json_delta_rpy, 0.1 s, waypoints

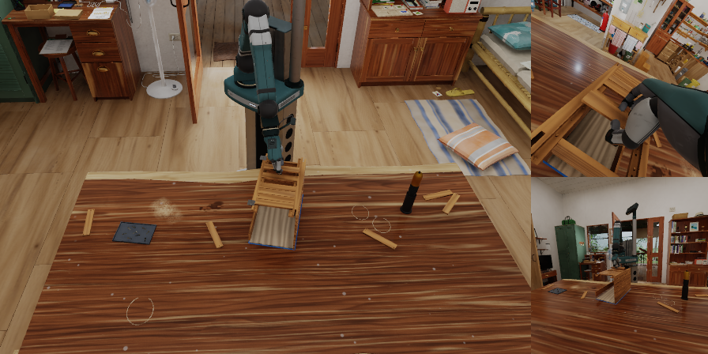R 385 455 216, -14 22 -97, 84 55 0, 12, tips 18 27 107, 18 63 109, 7 45 63. Base. Camera 1318 1153 1282, -56 -46 -69, -65 76 1

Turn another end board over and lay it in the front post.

{"arm": {"position": {"x": -1.3, "y": 1.5, "z": -10.0}, "rotation": {"roll": -0.1, "pitch": 0.0, "yaw": 0.1}, "grip": 0.00, "thumb": {"thumb_x": -0.9, "thumb_y": 2.6, "thumb_z": -2.1}, "index": {"index_x": 1.1, "index_y": -6.9, "index_z": -3.6}, "middle": {"middle_x": 0.0, "middle_y": 0.0, "middle_z": -0.1}}}
